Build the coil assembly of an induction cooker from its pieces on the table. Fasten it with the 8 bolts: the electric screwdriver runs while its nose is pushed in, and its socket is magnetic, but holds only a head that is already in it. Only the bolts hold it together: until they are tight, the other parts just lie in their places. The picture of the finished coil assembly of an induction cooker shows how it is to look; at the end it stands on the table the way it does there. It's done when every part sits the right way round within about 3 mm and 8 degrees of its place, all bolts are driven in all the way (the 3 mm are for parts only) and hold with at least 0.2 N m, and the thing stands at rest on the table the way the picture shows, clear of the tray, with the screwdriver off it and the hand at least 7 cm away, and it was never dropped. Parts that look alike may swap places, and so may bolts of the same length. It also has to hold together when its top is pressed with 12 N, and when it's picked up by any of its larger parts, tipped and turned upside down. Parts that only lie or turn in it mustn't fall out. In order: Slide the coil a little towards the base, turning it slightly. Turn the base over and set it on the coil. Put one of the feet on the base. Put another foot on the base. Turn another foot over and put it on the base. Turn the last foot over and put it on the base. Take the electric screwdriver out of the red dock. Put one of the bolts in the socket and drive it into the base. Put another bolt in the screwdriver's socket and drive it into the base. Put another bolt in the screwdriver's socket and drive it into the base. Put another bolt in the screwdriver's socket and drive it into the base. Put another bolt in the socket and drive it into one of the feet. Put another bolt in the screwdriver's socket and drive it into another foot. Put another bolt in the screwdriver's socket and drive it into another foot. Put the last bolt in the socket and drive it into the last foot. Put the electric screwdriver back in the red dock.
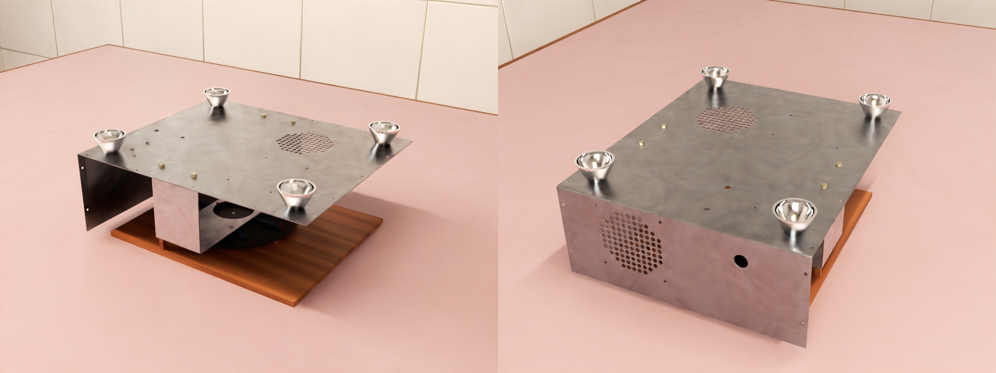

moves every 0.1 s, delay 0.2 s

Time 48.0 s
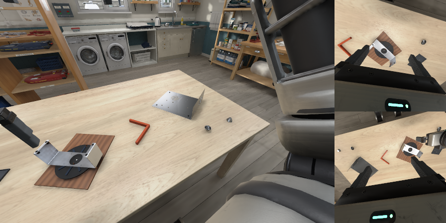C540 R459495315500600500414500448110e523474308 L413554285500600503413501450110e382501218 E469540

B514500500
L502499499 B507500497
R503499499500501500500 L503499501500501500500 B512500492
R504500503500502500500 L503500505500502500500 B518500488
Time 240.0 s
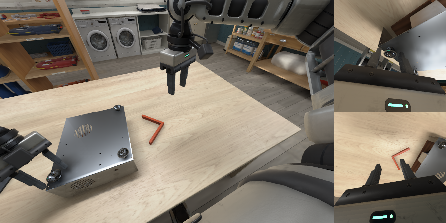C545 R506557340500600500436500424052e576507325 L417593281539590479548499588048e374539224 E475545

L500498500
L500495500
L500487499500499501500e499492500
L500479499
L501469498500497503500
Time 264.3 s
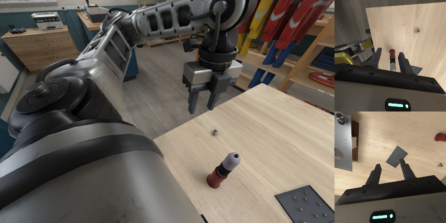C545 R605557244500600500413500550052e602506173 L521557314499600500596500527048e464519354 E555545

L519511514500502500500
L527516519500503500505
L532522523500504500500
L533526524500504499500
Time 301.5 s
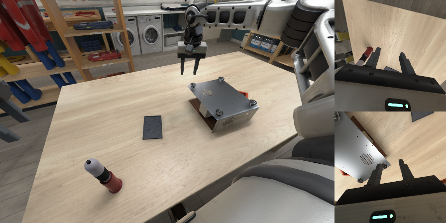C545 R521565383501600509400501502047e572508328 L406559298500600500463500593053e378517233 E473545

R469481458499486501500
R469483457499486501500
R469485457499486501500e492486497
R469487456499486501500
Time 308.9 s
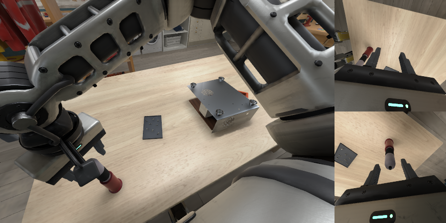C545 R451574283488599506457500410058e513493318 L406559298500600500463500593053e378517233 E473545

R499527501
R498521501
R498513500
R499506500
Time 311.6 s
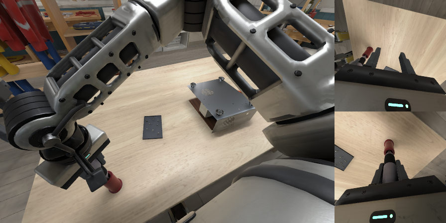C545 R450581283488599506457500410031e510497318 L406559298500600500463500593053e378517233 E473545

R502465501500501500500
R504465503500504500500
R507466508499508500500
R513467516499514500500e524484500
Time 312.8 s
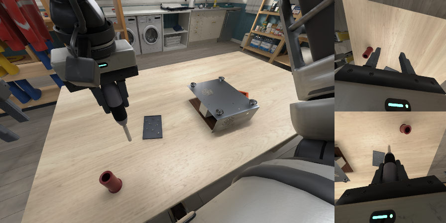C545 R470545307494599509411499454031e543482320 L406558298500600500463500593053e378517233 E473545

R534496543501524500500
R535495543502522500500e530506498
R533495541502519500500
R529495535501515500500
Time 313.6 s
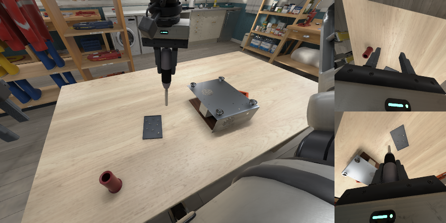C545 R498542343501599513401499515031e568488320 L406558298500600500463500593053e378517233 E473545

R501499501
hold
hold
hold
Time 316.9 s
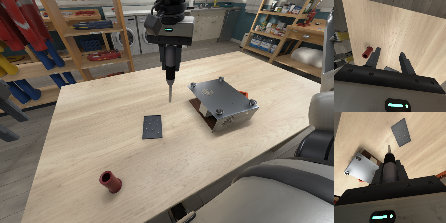C545 R501542346503599513402500519031e569487319 L406558298500600500463500593053e378517233 E473545

R527498498500505500500 L518499517500505500500 B450502445
R525498498500505500500 L517500517501505500500 B443503436
R521499498500505500500 L515500514501505500500 B439504430
R515498498500504500500 L511499510 B437504428
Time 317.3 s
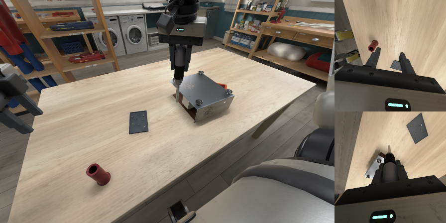C545 R509542346503599513403500525031e576490318 L412558305500600499469501595053e381516241 E473545

R508498498 L506499505500502500500 B438504430
R501499499 L501500501 B442504434
R495499500 L496501497500499500500 B448503440
R489499501500498499500 L491501493500497500500 B457502450
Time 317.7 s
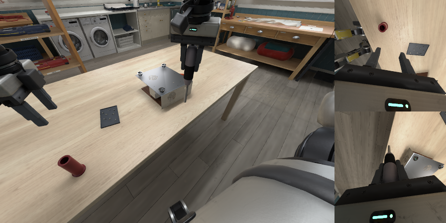C545 R516542345503599512405500531031e582492316 L416558310500600500474500597053e384516247 E473545

R483499501500496500500 L488501490500497500500 B468502462
R477500501500495500500e482491504 L484501486500496500500 B480501476
R474500501500495499500 L481501483500494500500 B492500490
R476500502500495500500 L484500483500494500500 B499500493
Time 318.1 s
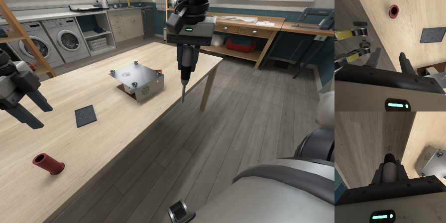C545 R512542346503599513404499528031e578491318 L414558307500600500471500596053e382516244 E473545

R486500502500497500500 L491500491 B501500484
R502499500500500500500 L502500502500501500500 B500500470
R516498499500503501500 L511499511500504500500 B500499458
R522499499500505501500 L515500515500505500500 B499500447
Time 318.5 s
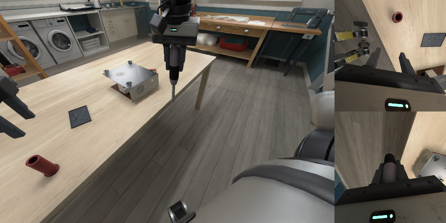C545 R503542346503599513402501521031e572488319 L408558300500600500465500593053e379517236 E473545

R521500499500505500500 L514500516500505500500 B499500439
R518499498500504499500 L512500513500504500500 B500500432
R515499499500503500500 L510500510500503500500 B500500428
R512500499500503500500 L508500509500503500500 B500500425
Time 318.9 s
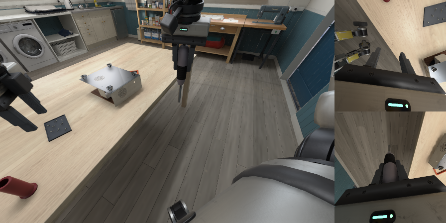C545 R511542345503599513404500527031e578491317 L413558306500600500471500596053e382516242 E473545

R508499498 L506500505 B500500424
R504498499500501500500 L504500502 B500500426
R499499500 L500500500 B500500430
R495499500500499499500 L496499497 B500500436
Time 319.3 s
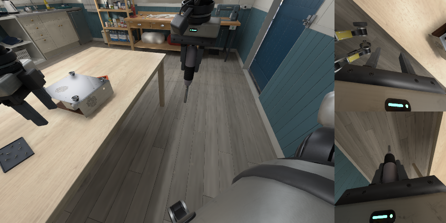C545 R516542345504599513405500531031e582493316 L416558310500600500475500597053e384516247 E473545

R491499500500498499500e492493501 L493500494501498500500 B500500444
R487498501500497500500 L491500491501497500500 B500500453
R484498501500497500500 L489500488500496500500 B500500464
R482499501500496500500 L487500486500496500500 B500500476
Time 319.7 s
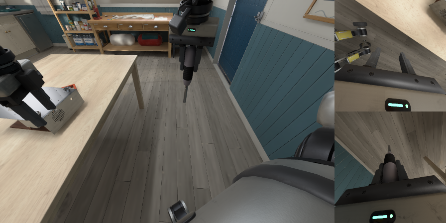C545 R514542345504599512405500530031e580491316 L415558309500600500473500596053e383516245 E473545

R479499501500495500500 L486500484500495500500 B500500488
R478499500500495500500 L486500483500495500500 B504500497
R481500500500495500500 L488500485500496500500 B513500501
R486500501 L491500491500497499500e496497488 B525500501
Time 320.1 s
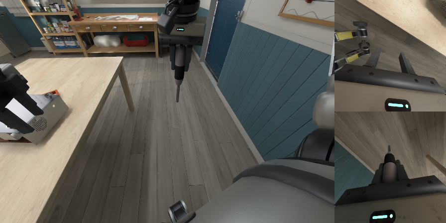C545 R506542346503599513403500524031e574489319 L410558303500600500467500595053e380517239 E473545

R493500502500499500500 L495501497499498499500 B536500500
B546500499
B554500500
R499500500 L500500500 B560500500
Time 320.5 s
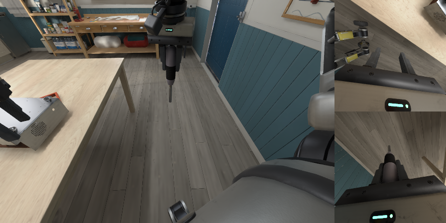C545 R501542346503599513402500519031e569488320 L406558299500600500463500593053e378517234 E473545

B563500500
B565500500
R500499500 L500500500 B564500500
B561500500
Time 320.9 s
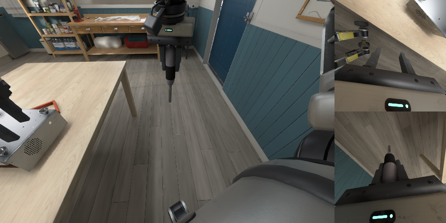C545 R500542346503599513402500519031e569488320 L406558298500600500463500593053e378517233 E473545

B555500500
B548500500
B539500500
B529500500
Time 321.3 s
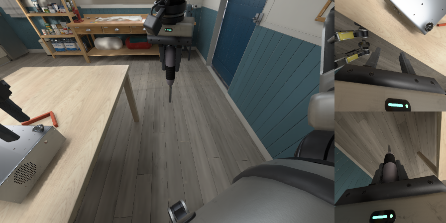C545 R500542346503599513402500519031e569488320 L406558298500600500463500593053e378517233 E473545

B518500500
hold
R499498499500499501500 L500499498 B502500505
R495498499500498501500 L497499495501499501500 B502500513
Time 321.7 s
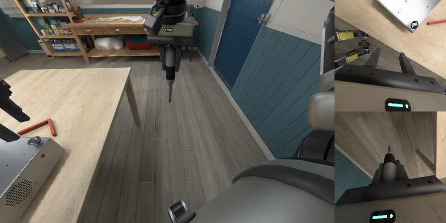C545 R500542346503599513402500519031e569488320 L406559298500600500463501593053e378517233 E473545

R489499500500497500500 L493500491500497500500 B506500522
R485500499500497499500e486494501 L490501489500496500500 B509500531
R484499499500497500500 L490500487500496500500 B511500539
R484499499501496500500 L491500487500496500500 B513500547
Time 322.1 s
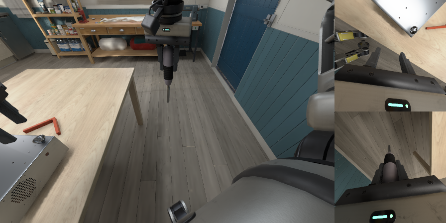C545 R498542346502599513401500517031e567488321 L405558296500600500461500592053e377517231 E473545

R485499499500496500500 L492500487500497500500 B515501554
R485499499500497500500 L492500488500497500500 B516501560
R487499498500497500500 L492500489500497500500 B517501565
R489499498500497500500 L494500490500497500500 B518501570
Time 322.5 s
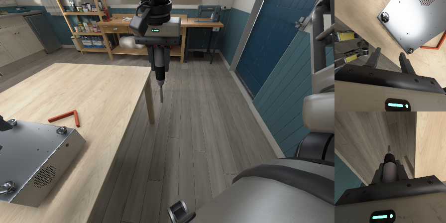C545 R491542345502599513401500511031e560486321 L401558291500600500456500590053e375518225 E473545

R490499499500498500500 L495500491 B520501575
R491499499500498500500 L495500492499498500500 B521502578
R493499498501498500500 L496500493499498500500 B521502580
R494499498 L498500495500498500500 B521502581
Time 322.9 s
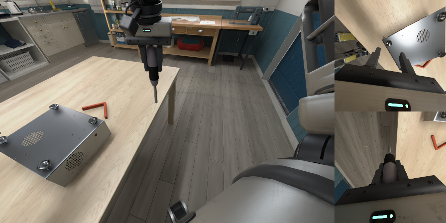C545 R486542345501599513400500507031e556486322 L398558286500600500452499588053e374518220 E473545

R496499499500499501500 L499500496 B521501582
B521501581
L500500500 B521502579
R502499499 L501500502 B520502576
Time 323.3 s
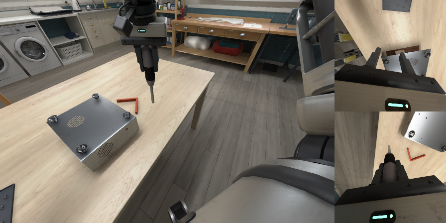C545 R484542344501599513400500505031e554486322 L397559284500600500450500587053e374519218 E473545

R504499500500501500500 L501500503500501500500 B519501573
R506499501 L503500504500502500500 B518501569
R508499501500502500500 L504499506500502500500 B517501563
R508499500 L504500507500502500500 B515501557
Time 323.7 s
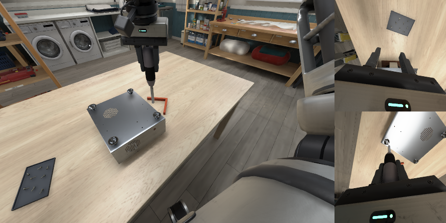C545 R484542344500599513400500506031e555486322 L397559285500600500450500587053e374519218 E473545

R510499500500502500500 L505500508500502500500 B513501551
R512499501500503500500 L506500509500503500500 B511500544
R513499501500504500500e510498496 L507500511500503500500 B509500535
R515499501500504500500 L509500512500503500500 B507500527
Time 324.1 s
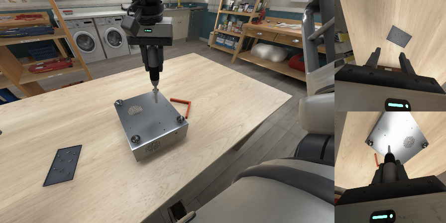C545 R488542345501599513400500508031e558487322 L399559288500600500453500588053e375518222 E473545

R516499501500503500500 L509499512500504500500 B505500519
R516499501500503500500 L509499513500504500500 B503500510
R516499500500504500500 L509500513500504500500
R514499500500504500500 L508500511500503500500
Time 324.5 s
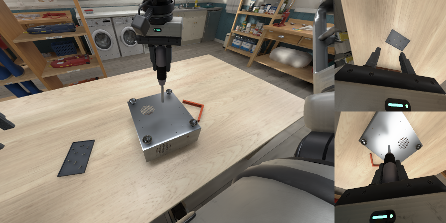C545 R494542345502599513401500514031e564487321 L403558293500600500458500591053e376518228 E473545

R510499500 L506500507500502500500
R505499500 L503500504
R502499500500501500500 L501500502
hold
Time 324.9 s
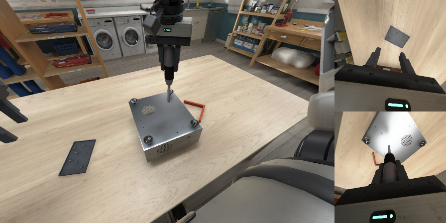C545 R500542346502599513402500518031e568488320 L406558298500600500462500593053e378517233 E473545

hold
hold
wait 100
L500502501
L500506502
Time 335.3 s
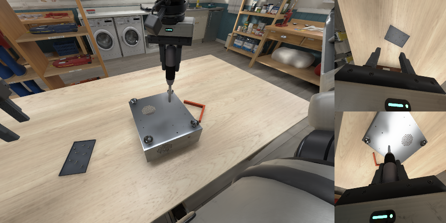C545 R500542346502599513402500519031e569488320 L406558298500600500462500593053e378517234 E473545

L499514505
L497525509500501500500
L496536513500502500460
L495544517500502500460
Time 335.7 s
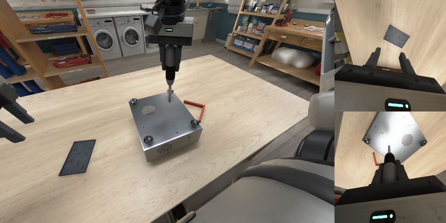C545 R500542346502599513402500519031e569488320 L406563300500600500463500593053e378518234 E473545

L495548519500502500461
L496550519
L496552517501502500500
L497552515
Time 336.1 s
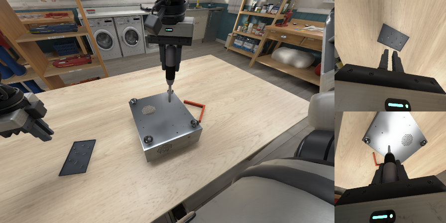C545 R500542346502599513402500519031e569488320 L404582307500600499465501594012e379526239 E473545

L497551512
L498547509501501501500
L499540505
L499531503e505511505
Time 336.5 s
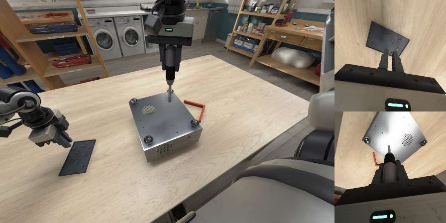C545 R500542346502599513402500519031e569488320 L402605313500600499467501594012e382536245 E473545

L499523501
L500514500
L501508499
L500503500500500500500
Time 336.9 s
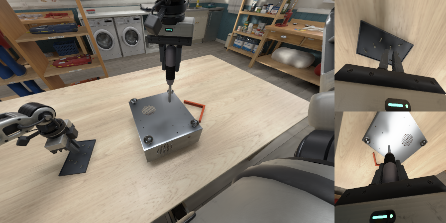C545 R500542346502599513402500519031e569488320 L402618314500600500468500595012e385542247 E473545

hold
hold
hold
hold
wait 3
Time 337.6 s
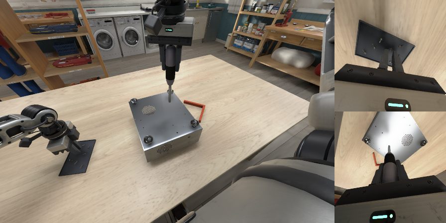C545 R500542346502599513402500519031e569488320 L402619314500600500468500595012e385543248 E473545

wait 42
L500501499
L501503499500501500500
L501504499
L501505500500501500500
L500506500500501500500
L500505499
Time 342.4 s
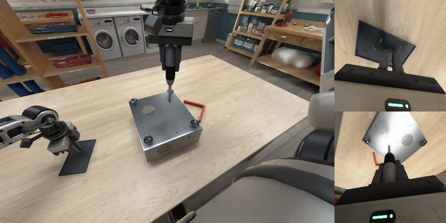C545 R500542346502599513402500519031e569488320 L402620314500600500468500595012e385544248 E473545

L500502499500501499500
L500501500
hold
hold
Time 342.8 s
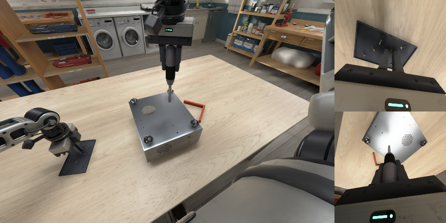C545 R500542346502599513402500519031e569488320 L402622314500600500470500595012e386545248 E473545

L500500500500500500488
hold
hold
hold
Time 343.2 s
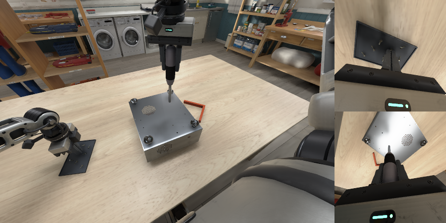C545 R500542346502599513402500519031e569488320 L402622314501600500470501595001e386545248 E473545

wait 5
L501497499
L501494499
L500489500
L500488500
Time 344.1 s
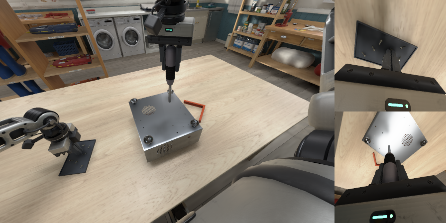C545 R500542346502599513402500519031e569488320 L403621314501600500470501595002e385544247 E473545

L500490500
L500494500
hold
hold
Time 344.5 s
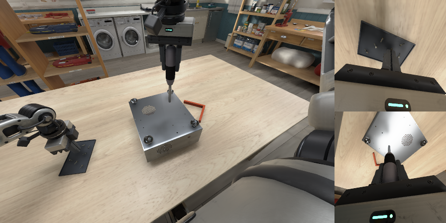C545 R500542346502599513402500519031e569488320 L403617314501600500470500595002e385542247 E473545

hold
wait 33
R499498498 L500496499501501500500
R497496495500499500500 L501492498501503499500
R491491489500497500500 L502482497503509497500
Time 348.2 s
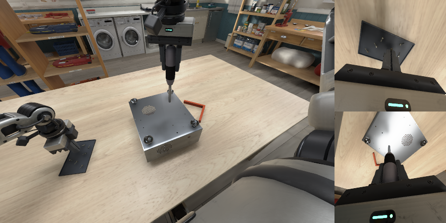C545 R500542346502599513402500519031e569488320 L403616314501600500470500595002e385542247 E473545

R485487484500496500500 L505473495504515495500
R479482476500495500500 L507466492507521493500
R476478471500493500500 L509462490509526491500
R475477469500492500500e479483492 L511463488512530490500
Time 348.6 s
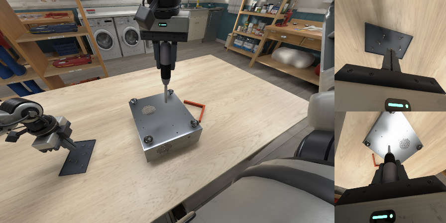C545 R496538340502599513401500515031e566486319 L404607312506600505487496599002e382539243 E473545

R474479471499492500500 L513468487514532490500
R475481473499491500500 L513472486516532491500
R477482475500491500500 L512475486517531492500
R479483476500491500500 L513477486519530494500
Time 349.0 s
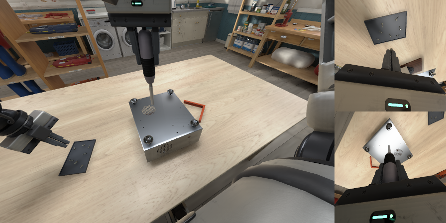C545 R484529327500599512400500503031e557479317 L409592307525595517529476592002e376536230 E473545

R479483477500491500500e481489491 L513479485521530495500
R479485478500491500500 L514481485522529495500
R479487478500491500500 L514482485523528496500
R480490479500492500500 L514483486525527497500
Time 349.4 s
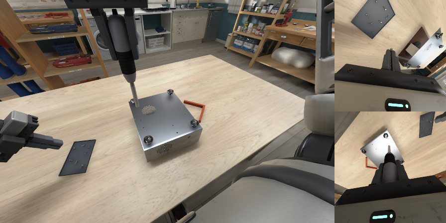C545 R475521317499599512401500489031e548475314 L415582300543585528562449559002e374536216 E473545

R480491480500492501500 L515484486527526498500
R480492481500491501500e482495492 L515486486528525499500
R481493481500491500500 L515486485529523499500
R481494481500491500500 L516487486530521500500
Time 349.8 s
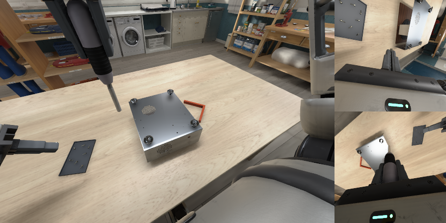C545 R466517308497599512403500476031e540473311 L421575294560570538574433508002e374537204 E473545

R482496481500491500500 L516489487531520501500
R483499482500491500500 L517491489532519501500
R483502482500492500500e484499492 L519493489533517501500
R483507483500491500500 L521496491534514502500
